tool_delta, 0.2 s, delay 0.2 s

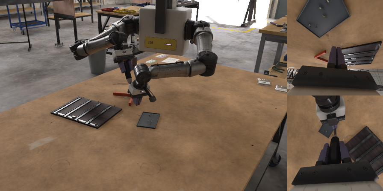R -79 465 1285, 28 81 -51, -87 0 -49, 27. L -24 596 1185, -15 96 25, -87 -1 -49, 2. Base. Camera 705, 1 43 90, 100 -2 0

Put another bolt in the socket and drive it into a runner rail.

R500500500500500500473 L496500497500500500498 B500500500
